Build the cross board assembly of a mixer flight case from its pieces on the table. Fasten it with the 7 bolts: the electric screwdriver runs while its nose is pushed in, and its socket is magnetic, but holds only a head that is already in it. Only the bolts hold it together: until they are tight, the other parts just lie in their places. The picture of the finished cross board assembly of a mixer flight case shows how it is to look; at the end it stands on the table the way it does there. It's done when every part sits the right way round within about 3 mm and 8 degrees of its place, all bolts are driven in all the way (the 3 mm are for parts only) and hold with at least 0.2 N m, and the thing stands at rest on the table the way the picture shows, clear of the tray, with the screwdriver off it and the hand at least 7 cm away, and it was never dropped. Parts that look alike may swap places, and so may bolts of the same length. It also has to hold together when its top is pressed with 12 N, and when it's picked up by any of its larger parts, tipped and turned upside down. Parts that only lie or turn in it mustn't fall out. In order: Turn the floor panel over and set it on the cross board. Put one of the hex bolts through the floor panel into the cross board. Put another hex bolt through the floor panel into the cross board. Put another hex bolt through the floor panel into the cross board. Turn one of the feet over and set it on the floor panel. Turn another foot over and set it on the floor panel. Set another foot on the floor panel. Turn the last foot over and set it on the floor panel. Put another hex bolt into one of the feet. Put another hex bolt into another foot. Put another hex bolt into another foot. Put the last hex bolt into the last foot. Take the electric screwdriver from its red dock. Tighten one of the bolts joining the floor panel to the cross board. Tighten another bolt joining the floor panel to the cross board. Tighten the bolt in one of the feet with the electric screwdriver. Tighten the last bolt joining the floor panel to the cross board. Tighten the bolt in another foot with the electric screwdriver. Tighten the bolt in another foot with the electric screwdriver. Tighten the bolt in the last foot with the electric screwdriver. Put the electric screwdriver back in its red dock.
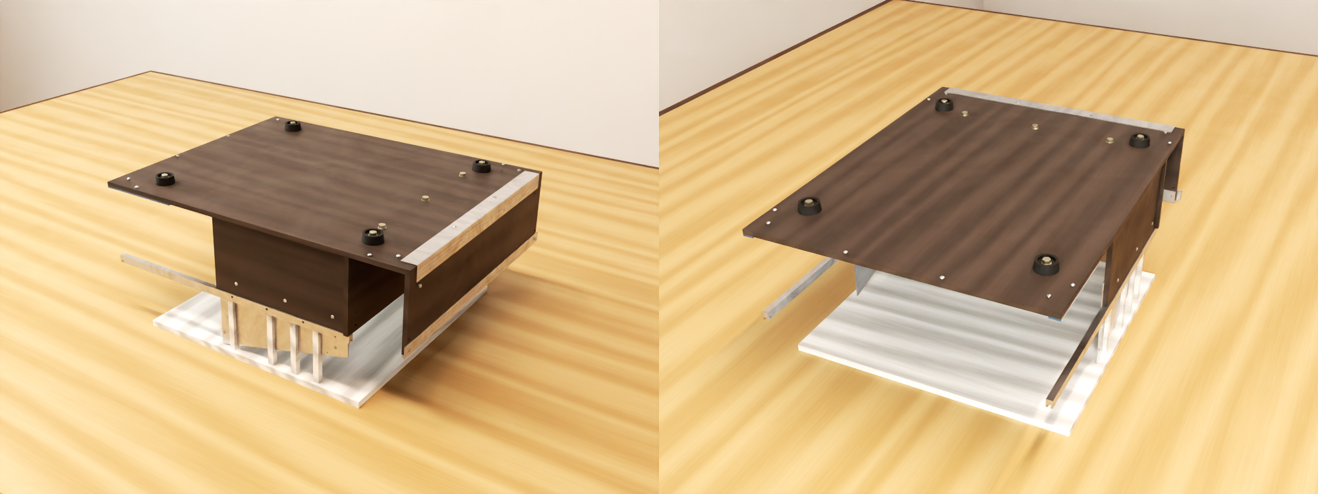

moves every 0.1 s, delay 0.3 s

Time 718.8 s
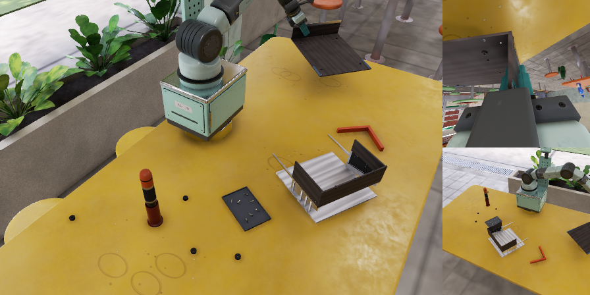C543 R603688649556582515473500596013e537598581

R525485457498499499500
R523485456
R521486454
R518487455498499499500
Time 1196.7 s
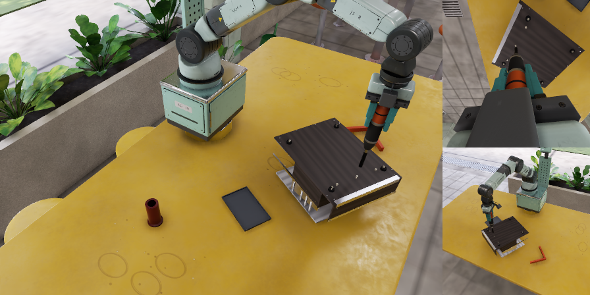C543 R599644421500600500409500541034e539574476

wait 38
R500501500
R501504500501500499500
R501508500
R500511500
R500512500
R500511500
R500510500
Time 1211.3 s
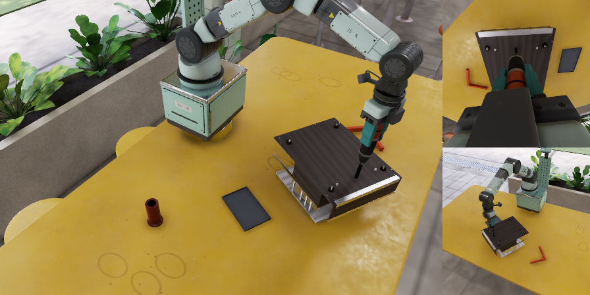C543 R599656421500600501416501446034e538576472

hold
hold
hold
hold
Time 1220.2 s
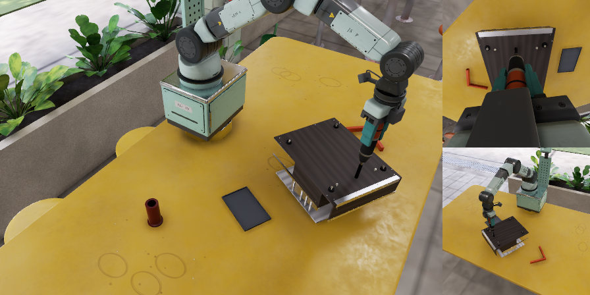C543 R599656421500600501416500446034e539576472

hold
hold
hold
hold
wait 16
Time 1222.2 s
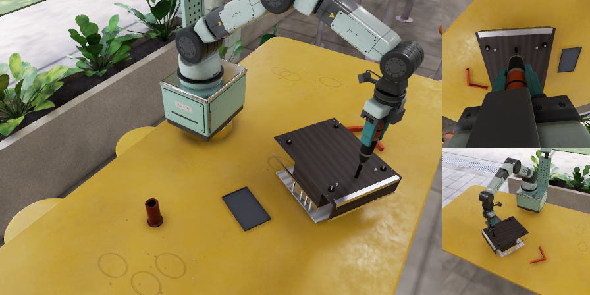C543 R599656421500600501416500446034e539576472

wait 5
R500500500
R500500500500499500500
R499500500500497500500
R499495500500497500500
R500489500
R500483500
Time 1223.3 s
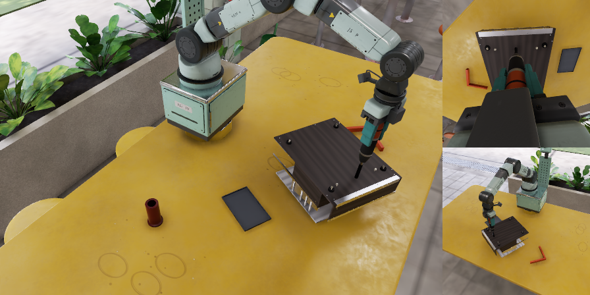C543 R599656421500600501417500445034e539576472

R500483500
R502486501
R504489502
R510489504
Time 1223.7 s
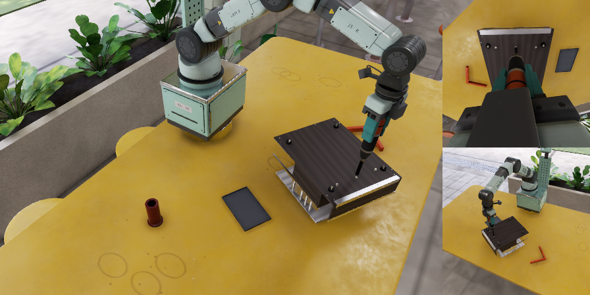C543 R599652421500600501418500443034e538575472

R516486507
R523485511
R528487513
R527492512
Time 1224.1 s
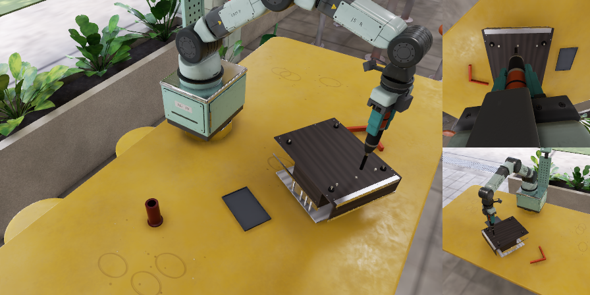C543 R601647423500600501418500443034e538575473

R522498510
R515501507
R509503504499499500500
R504502501
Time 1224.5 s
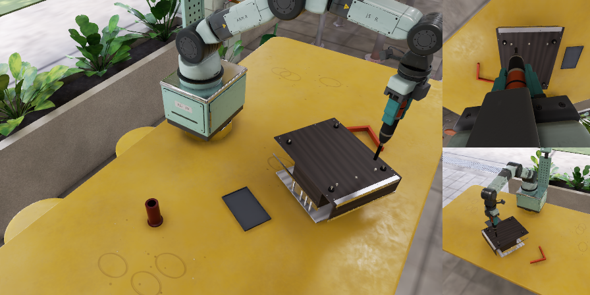C543 R611643427500600501418500443034e544581474

R501500500500500500500
hold
hold
hold
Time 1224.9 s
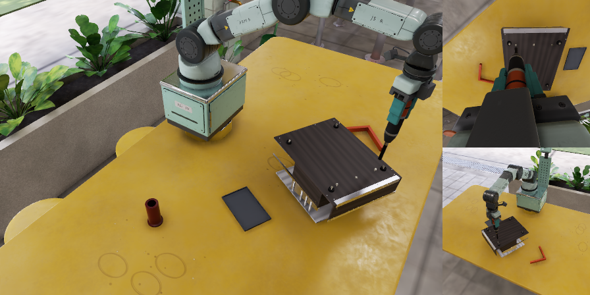C543 R615644429500600500418500442034e547585474

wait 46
R500501500
R499504499
R499508499500500499500
R499510500
R500512500
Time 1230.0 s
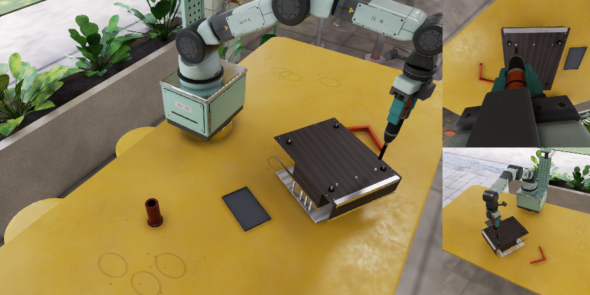C543 R615644429500600500418500443034e547585474

R500511500
R500510500
R500507500
R500506500
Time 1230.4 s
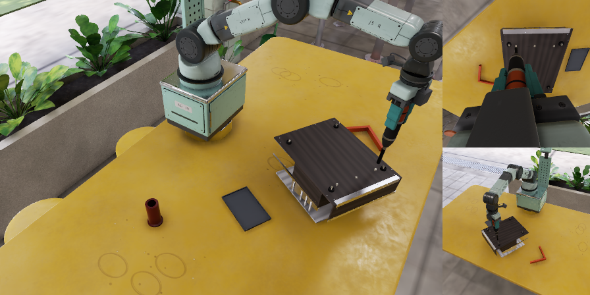C543 R615649429501600500418501443034e547584474

R500504500
R500503501
R500502500
R500501500
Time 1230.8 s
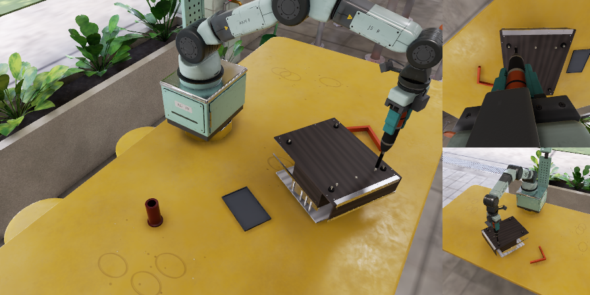C543 R615653429501600500418501443034e547585474

R500501500
hold
R500500500
R500500500500496500500
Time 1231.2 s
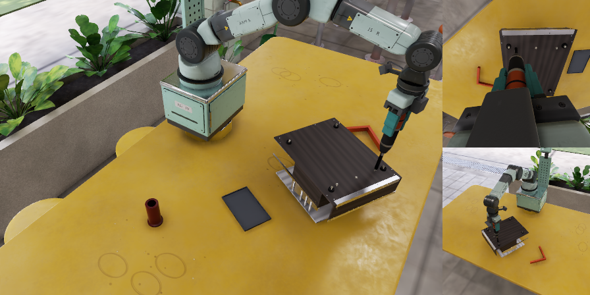C543 R615654429501600500418501443034e547585474

R500500500500489500500
R500500500500483500500
R500499499500481500500
R500499500500480500500
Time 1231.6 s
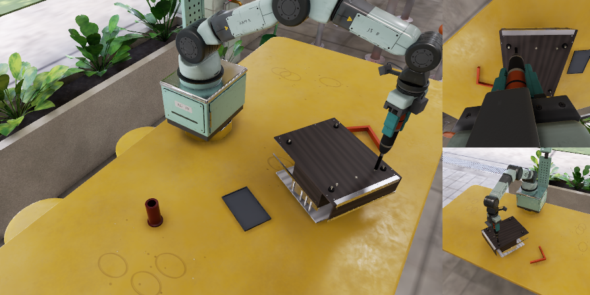C543 R615655429501600500419501441034e548585474

R500499500499480500500
R500499500499480500500
R500499499500480500500
R500499499500480500500
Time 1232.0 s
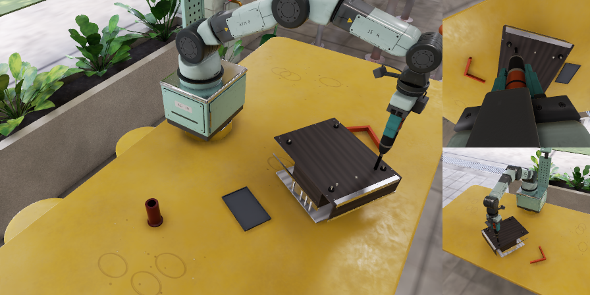C543 R615655429500600501437501422034e547586473

R500499500500480500500
R500499500500481500500
R500499500500481500500
R500499500500480500500
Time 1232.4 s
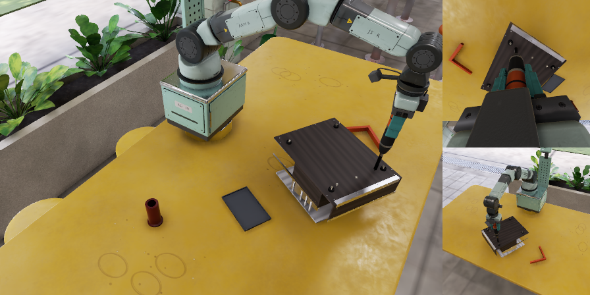C543 R615655429500600501462501408034e546586472

R500499500500480500500
R500499500499484500500
hold
R500499501500498500500
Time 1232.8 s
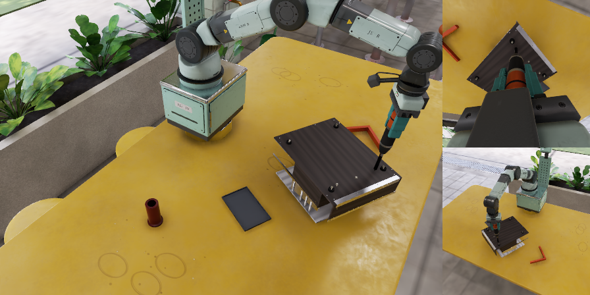C543 R615655429500600501490501401034e546586471

hold
hold
R500500501
hold
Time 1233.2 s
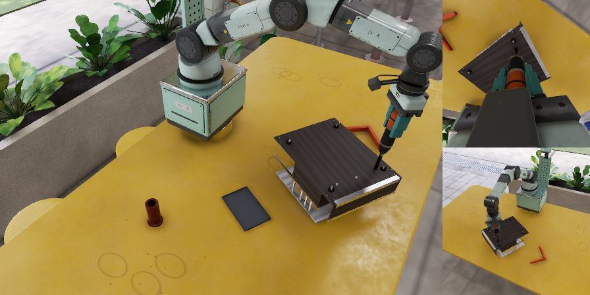C543 R615655429500600500504500400034e545586470

hold
hold
hold
hold
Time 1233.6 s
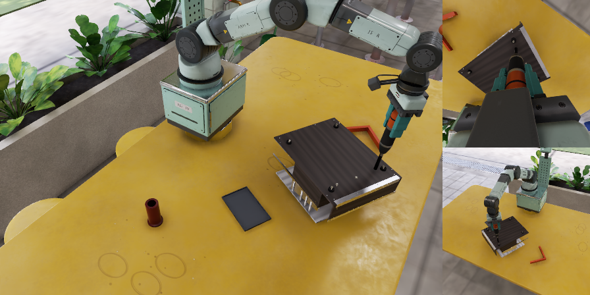C543 R615655429500600500504500400034e545586470

hold
hold
hold
hold
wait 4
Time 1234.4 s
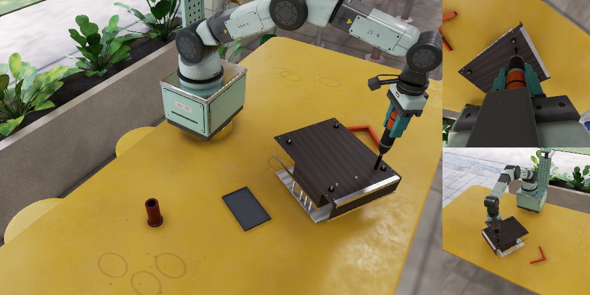C543 R615655429500600500504500400034e545586471

hold
hold
hold
hold
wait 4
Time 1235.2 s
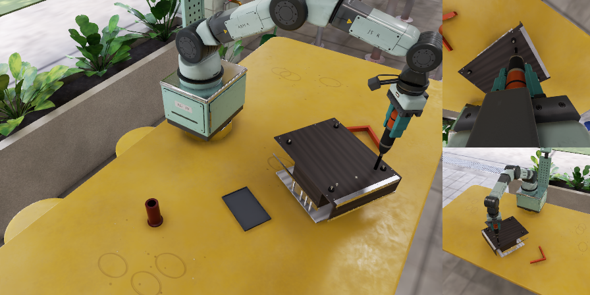C543 R615655429500600500504500400034e545586471

hold
hold
hold
hold
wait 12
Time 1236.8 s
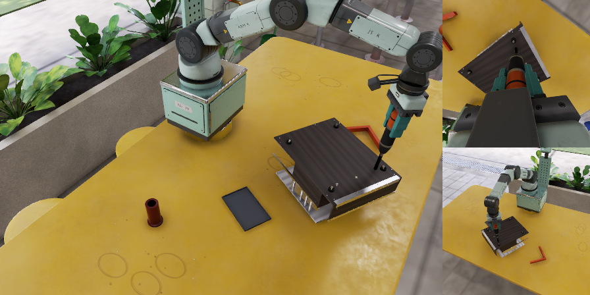C543 R615655429500600500504500400034e545586471

hold
hold
hold
hold
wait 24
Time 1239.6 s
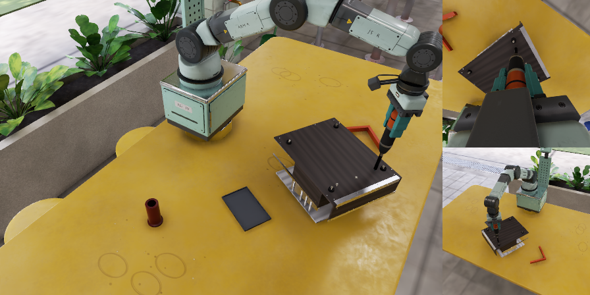C543 R615655429500600500504500400034e545586471

hold
hold
hold
hold
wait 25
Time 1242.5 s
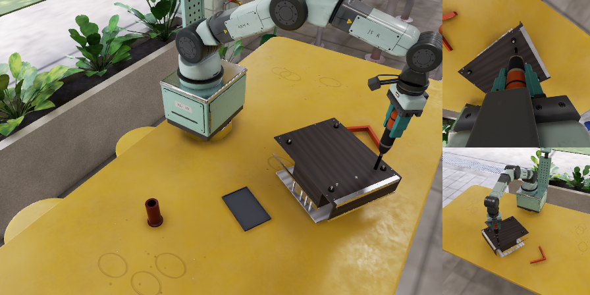C543 R615655429500600500504500400034e545586471

hold
hold
hold
hold
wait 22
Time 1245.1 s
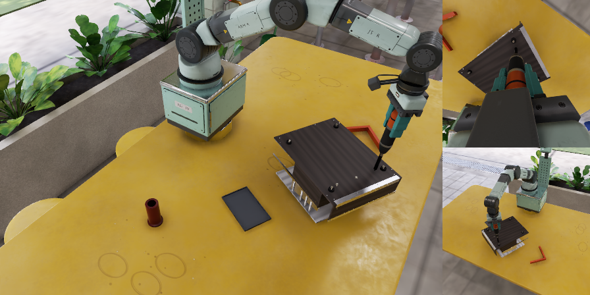C543 R615655429500600500504500400034e545586471

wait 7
R500499500
R500498499
R501498498501500501500
R501498498502500501500
hold
R500499498501500500500
R501499498501500501500
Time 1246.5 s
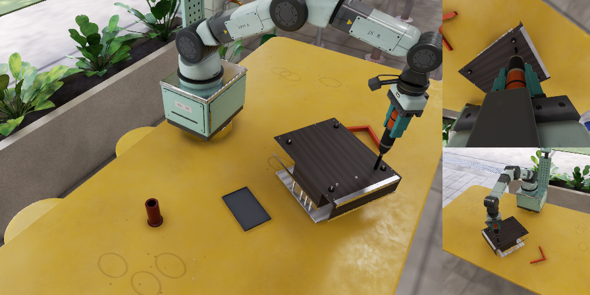C543 R615655429499600501504501400034e546587470

R501499498502500501500
R501499499501500501500
R502499498501500501500
R502499499501500502500
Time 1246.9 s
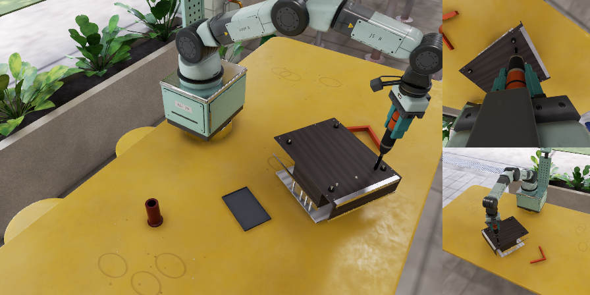C543 R615655428499600503504503400034e547589469

R501499498502500501500
R500499498
R500499498
R501499499501500501500
